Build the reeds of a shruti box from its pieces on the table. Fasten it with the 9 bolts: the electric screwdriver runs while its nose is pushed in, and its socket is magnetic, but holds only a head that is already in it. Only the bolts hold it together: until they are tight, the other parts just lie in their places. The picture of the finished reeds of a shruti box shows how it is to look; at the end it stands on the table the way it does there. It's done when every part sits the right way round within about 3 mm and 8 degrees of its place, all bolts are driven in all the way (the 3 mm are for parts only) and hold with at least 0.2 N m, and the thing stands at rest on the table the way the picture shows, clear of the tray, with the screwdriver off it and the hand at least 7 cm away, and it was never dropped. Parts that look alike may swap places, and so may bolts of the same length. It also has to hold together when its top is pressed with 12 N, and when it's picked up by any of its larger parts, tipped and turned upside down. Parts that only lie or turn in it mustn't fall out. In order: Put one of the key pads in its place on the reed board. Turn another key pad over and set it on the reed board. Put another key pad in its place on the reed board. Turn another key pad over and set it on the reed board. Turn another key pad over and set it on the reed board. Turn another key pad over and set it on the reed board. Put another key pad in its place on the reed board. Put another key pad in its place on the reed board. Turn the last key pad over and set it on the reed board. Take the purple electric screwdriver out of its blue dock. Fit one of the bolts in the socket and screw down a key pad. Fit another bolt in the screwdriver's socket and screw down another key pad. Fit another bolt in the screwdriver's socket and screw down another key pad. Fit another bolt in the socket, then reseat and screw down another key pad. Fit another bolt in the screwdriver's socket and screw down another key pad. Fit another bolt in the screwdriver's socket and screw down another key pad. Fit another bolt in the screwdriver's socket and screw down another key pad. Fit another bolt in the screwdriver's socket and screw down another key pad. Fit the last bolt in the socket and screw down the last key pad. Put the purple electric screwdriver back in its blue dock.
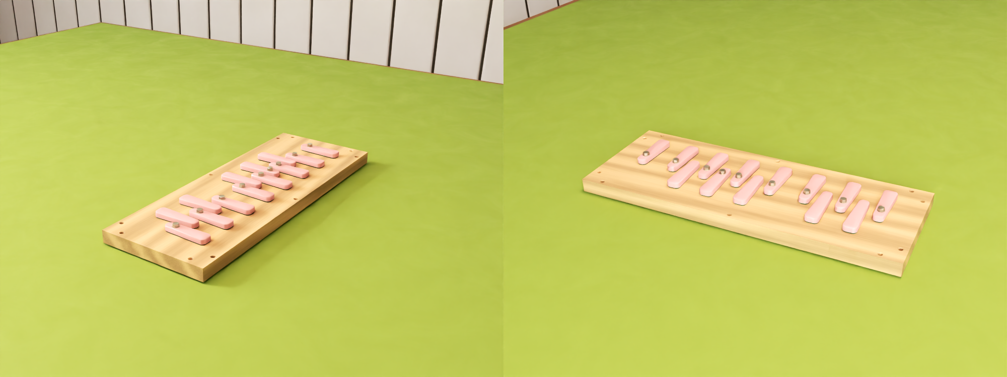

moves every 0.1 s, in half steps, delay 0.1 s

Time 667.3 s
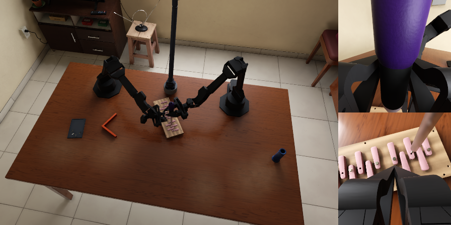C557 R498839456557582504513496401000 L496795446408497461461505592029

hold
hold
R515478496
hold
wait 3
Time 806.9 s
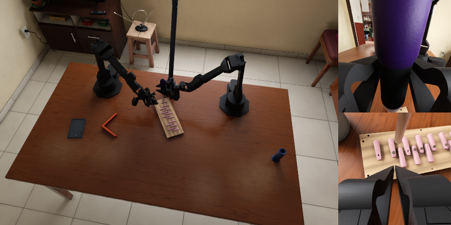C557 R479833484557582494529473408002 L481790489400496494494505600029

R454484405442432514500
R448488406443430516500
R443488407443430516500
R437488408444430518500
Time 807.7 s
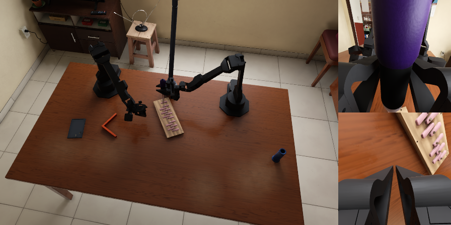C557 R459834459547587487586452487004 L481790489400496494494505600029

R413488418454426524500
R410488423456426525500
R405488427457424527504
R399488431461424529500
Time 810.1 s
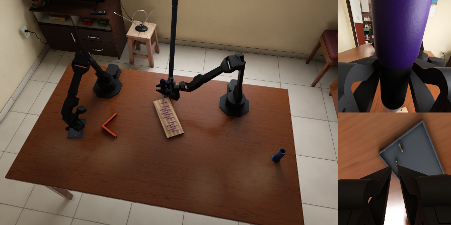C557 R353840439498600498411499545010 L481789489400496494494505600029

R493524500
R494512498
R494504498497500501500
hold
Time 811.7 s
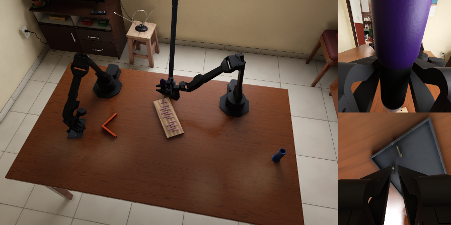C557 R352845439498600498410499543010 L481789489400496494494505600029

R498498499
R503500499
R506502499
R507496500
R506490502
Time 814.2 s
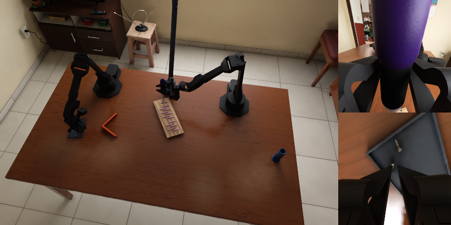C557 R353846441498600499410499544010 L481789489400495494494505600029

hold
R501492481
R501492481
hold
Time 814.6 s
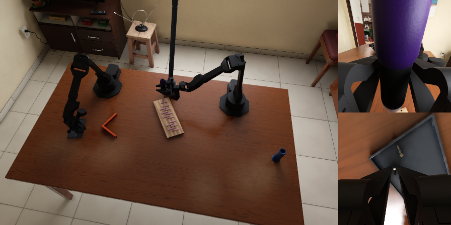C557 R353846439498600499410499543010 L481789489400495494494505600029

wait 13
R500482486494502501500
R497462486492506502500
R496456488492520502500
R498458492492540502500
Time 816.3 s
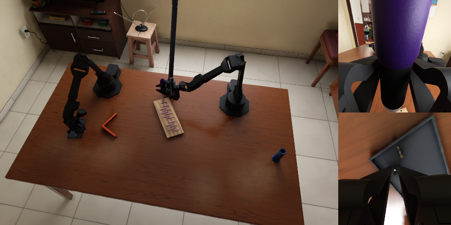C557 R353846439499600500411499545010 L481789489400495494494505600029

R498462492490560500500
R500468490490576500500
R501472491490582500500
R500476493491586499500
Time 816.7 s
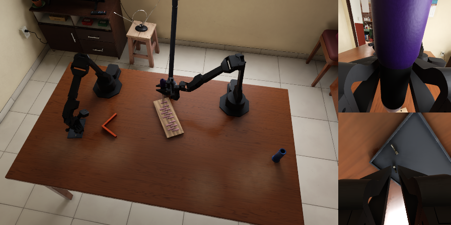C557 R353844439499600499431500573010 L481789489400495494494505600029

R500476493491586499500
R500476493491586499500
R500476493491586499500
R500476493491586499500
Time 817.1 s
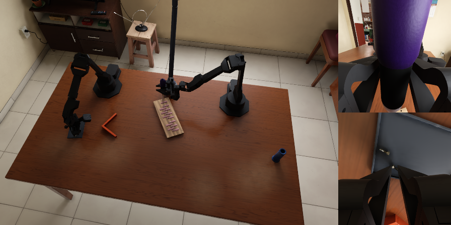C557 R353844439499600499475501597010 L481789489400495494494505600029

R500476493491586499500
R500476493491588499500
R500476493491588499500
R500476493491588499500
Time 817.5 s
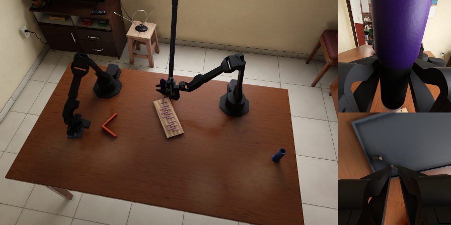C557 R353844439499600498525502597010 L481789489400495494494505600029

R500476493491586499500
R500476493491586499500
R500476493491586499500
R500476493491586499500
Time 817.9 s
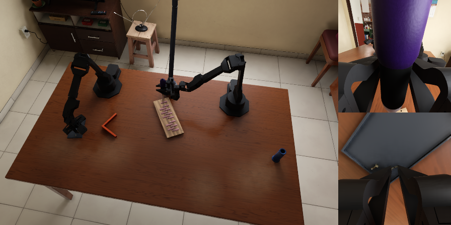C557 R353844439499600498569502573010 L481789489400495494494505600029

R502476494491586499500
R502476494491586499500
R502476494491586499500
R503476492491586499500
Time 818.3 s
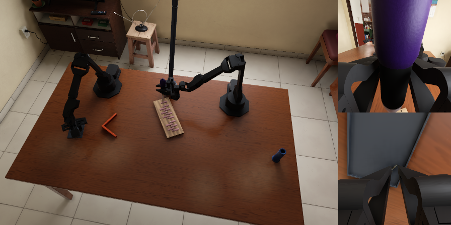C557 R353844439499600498595502530010 L481789489400495494494505600029

R503476492491586499500
R503476492491586499500
R503476492491586499500
R503476492491586499500
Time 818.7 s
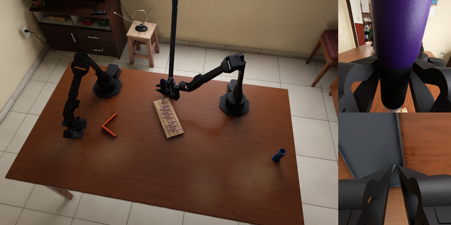C557 R354844440499600497598501480010 L481789489400495494494505600029

R503476492491584499500
R505474493491582499500
R505474493491576499500
R503476492491566499500
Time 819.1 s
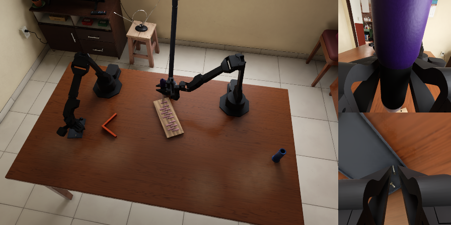C557 R354844440499600497576499436010 L481789489400495494494505600029

R503476492491552499500
R504476491493538500500
R501476491493526500500
R502476489493516500500
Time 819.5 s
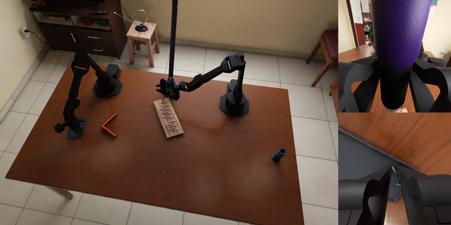C557 R354844440499600497554498416010 L481789489400495494494505600029

hold
R501476491493504503500
R501476491493502503500
hold
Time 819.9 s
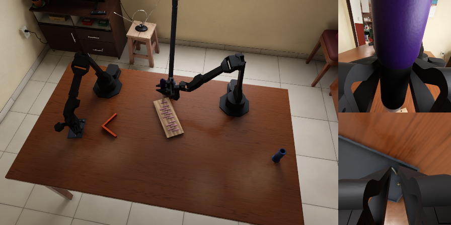C557 R354844440499600497550498413010 L481789489400495494494505600029

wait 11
R500478490493498503500
R498478489493490503500
R498480489493480503500
R496482488495474504500
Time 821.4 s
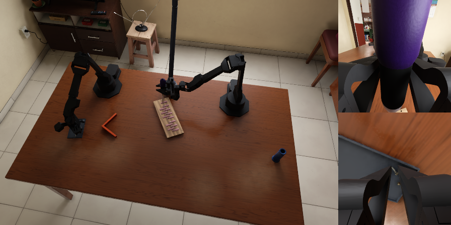C557 R354844440499600497553498415010 L481789489400495494494505600029

R496484488495472504500
R496486488495470504500
R496488488496468502500
R496488488496468502500
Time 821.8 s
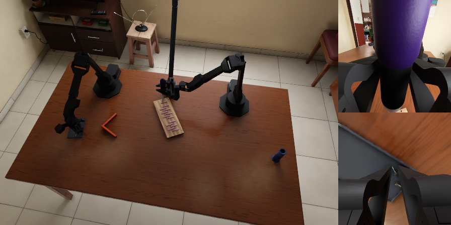C557 R354844440499600496566498425010 L481789489400495494494505600029

R496488488496470502500
R495488487496470502500
R495486487496472502500
R495486487495470504500
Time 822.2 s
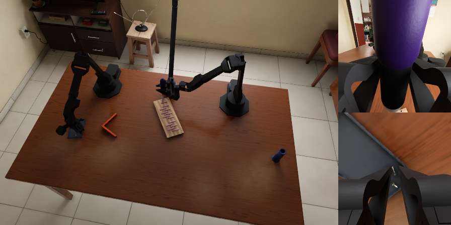C557 R354844440499600497579499438010 L481789489400495494494505600029

R495486487495470504500
R495486487495470504500
R495486487496470502500
R495486487496470502500
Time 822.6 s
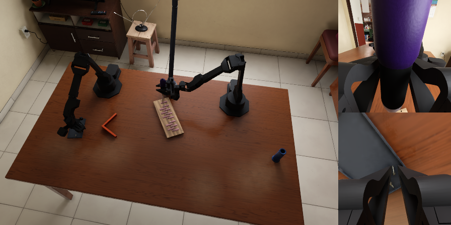C557 R354844440499600497588500452010 L481789489400495494494505600029

R495486487496470502500
R495486487496470502500
R495486487495470504500
R495486487495472504500
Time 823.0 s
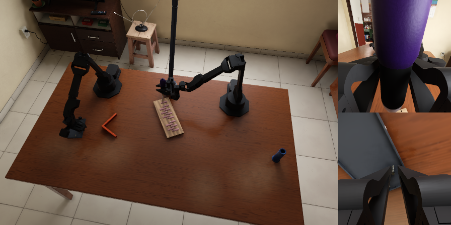C557 R354844440499600497595500468010 L481789489400495494494505600029

R495486487495472504500
R495486487496470502500
R496486488496468502500
R496486488496470502500
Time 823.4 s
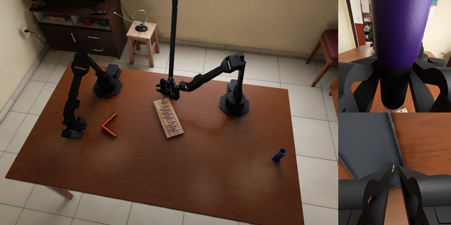C557 R354844440499600497599501485010 L481788489400495494494505600029

R496486488496470502500
R496486488496470502500
R496486488496470502500
R496486488496470502500
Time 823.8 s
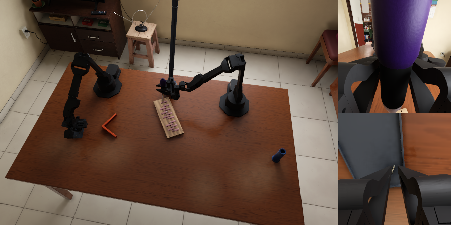C557 R354844440499600497600501502010 L481788489400495494494505600029

R495486487496470502500
R495486487496470502500
R495486487495472504500
R494486488495472504500
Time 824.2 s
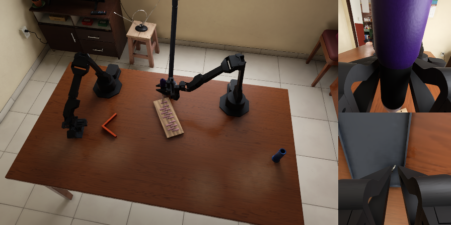C557 R354844440499600497598502519010 L481788489400495494494505600029

R494486488495470504500
R495486489496470502500
R495486489496470502500
R494486488496470502500
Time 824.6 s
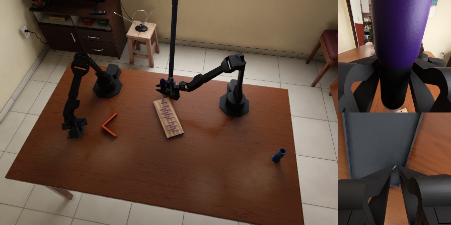C557 R353844439498600497593503536010 L481788489400495494494505600029

R494486488496470502500
R494486488496470502500
R494486488496472502500
R494486488496472502500
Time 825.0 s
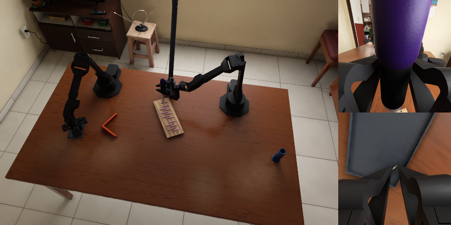C557 R353844439498600497586503552010 L481788489400495494494505600029

R495486487496472502500
R494486488496470502500
R494486488496470502500
R494486488496470502500
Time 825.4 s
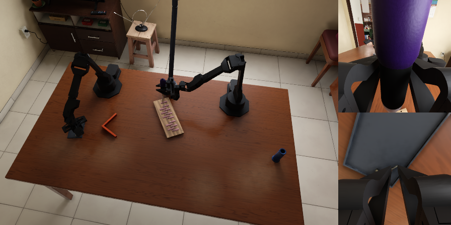C557 R353844439498600497575503566010 L481788489400495494494505600029

R494486488496474502500
hold
hold
hold
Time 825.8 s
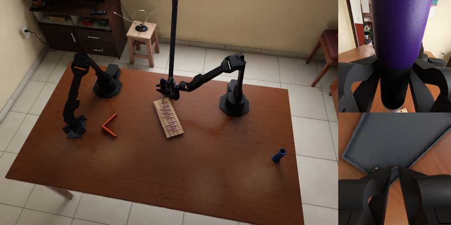C557 R353844439498600497568503574010 L481788489400495494494505600029

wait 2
R494488488494496501500
R494486488496488502500
R492486487496480502500
R492488487496474502500
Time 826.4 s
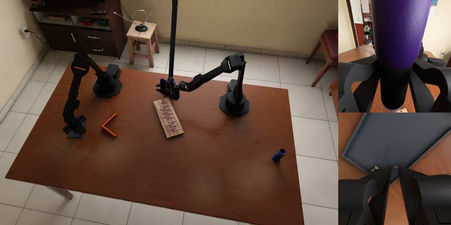C557 R353844439498600497565503576010 L481788489400495494494505600029

R491488489496472502500
R491488489496472502500
R491486489495472504500
R491486489495472504500
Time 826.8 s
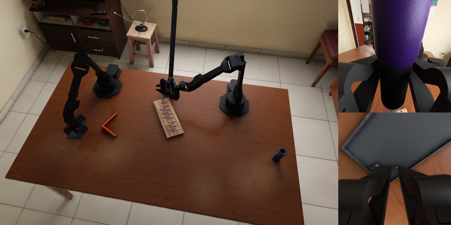C557 R353844439499600498551503586010 L481788489400495494494505600029

R491486489495470504500
R492486490496470502500
R492486490496470502500
R490486490496472502500
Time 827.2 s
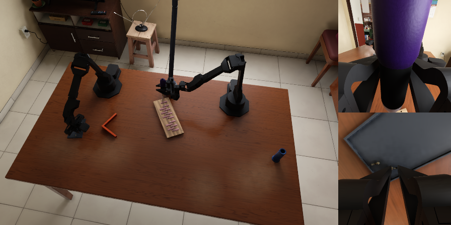C557 R353844439498600497535503593010 L481788489400495494494505600029

R490486490496472502500
R491486489496472502500
R492486490496472502500
R492486487496472502500
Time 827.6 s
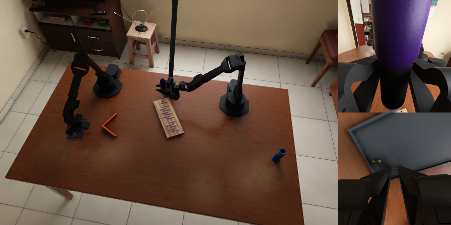C557 R353844439498600497519503598010 L481788489400495494494505600029

R491486489496472502500
R491486489496470502500
R491486489496470502500
R492486487496472502500
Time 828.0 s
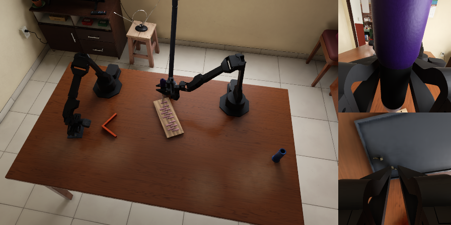C557 R353844439498600497502503600010 L481788489400495494494505600029

R494486488496472502500
R494486488496472502500
R492486490498470503500
R492486490498470503500
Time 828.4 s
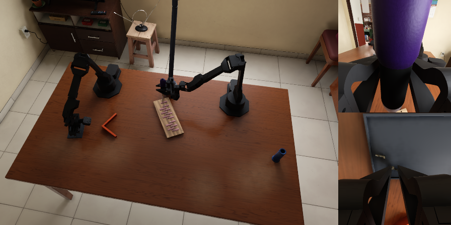C557 R353844439498600497485502599010 L481788489400495494494505600029

R494488488496470502500
R494488488496470502500
R492488487496470502500
R492488487496472502500
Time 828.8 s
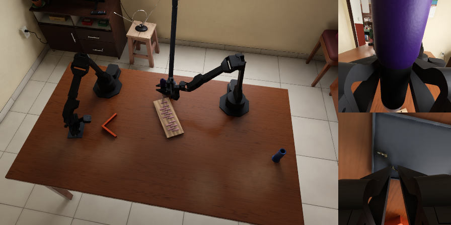C557 R353844439498600498468502595010 L481788489400495494494505600029

R492486487496472502500
R492486487496472502500
R494486488496470502500
R494486488496470502500
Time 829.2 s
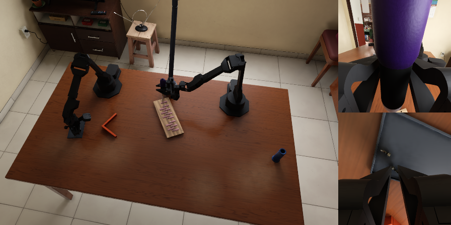C557 R352844439498600498452501588010 L481788489400495494494505600029

R494486488496470502500
R494486488496472502500
R494486488496472502500
R494486488496472502500
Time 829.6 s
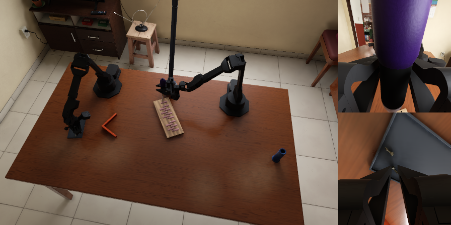C557 R352844439498600498438500578010 L481788489400495494494505600029

R494486488496470502500
R494486488496470502500
R494486488496470502500
R492486487496470502500
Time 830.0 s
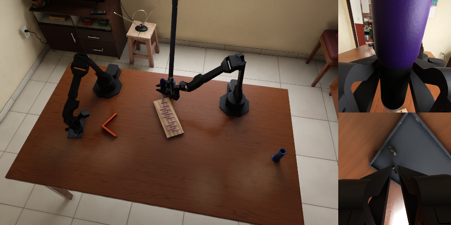C557 R352844439498600498425500566010 L481788489400495494494505600029

R492486487496472502500
R494486488496474502500
R494486488496478502500
R494486488496484502500
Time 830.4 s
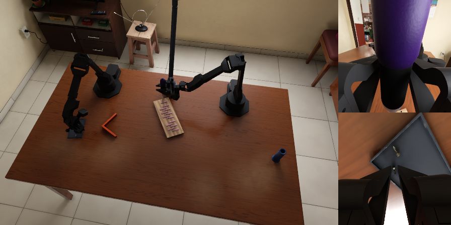C557 R352844439498600498415499553010 L481788489400495494494505600029

R494486488496490502500
hold
hold
hold
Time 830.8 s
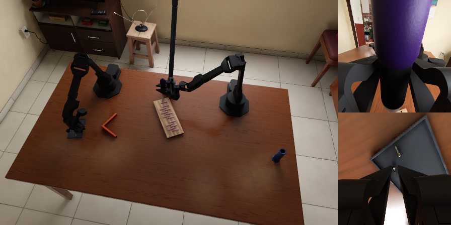C557 R352844439498600498413499549010 L481788489400495494494505600029

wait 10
R498482489493496503500
R504478491492494502500
R506476492492492502500
R509476494
R507474493492494502500
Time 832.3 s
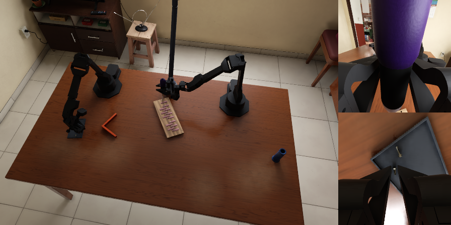C557 R353844439498600497411500546010 L481788489400495494494505600029

hold
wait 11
R503478492
R503484492
R503490495
